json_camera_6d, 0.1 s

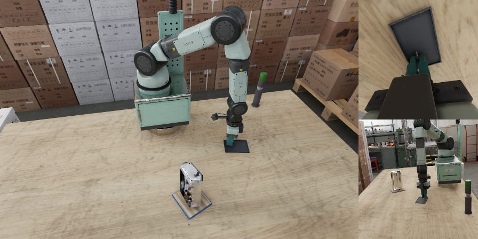R 245 108 1066, 1 76 65, -19 64 -74, 8. Camera 800, -1 -76 -65
{"arm": {"position": [0.245, 0.108, 1.066], "rotation": [0.981, 0.117, -0.153, -0.192, 0.641, -0.743], "gripper": 0.008}}

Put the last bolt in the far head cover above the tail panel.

{"arm": {"position": [0.244, 0.094, 1.053], "rotation": [0.981, 0.118, -0.152, -0.192, 0.641, -0.743], "gripper": 0.000}}
